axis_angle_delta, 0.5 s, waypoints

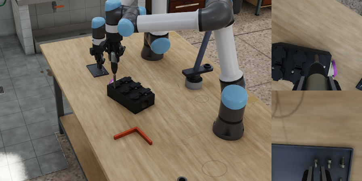R 447 -364 803, 1 0 -100, -6 100 0, 10. L 474 -47 1021, 0 2 -100, 50 -87 -1, 34. Camera 1084 1538 1946, -35 -76 -55, -91 41 2

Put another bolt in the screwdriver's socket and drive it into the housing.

right position: 0.0 0.0 0.0; rotation: 0.65 0.75 -0.10 0.7
left position: 0.0 0.1 -1.0; rotation: 0.04 -0.05 1.00 0.5; gripper: 2.4
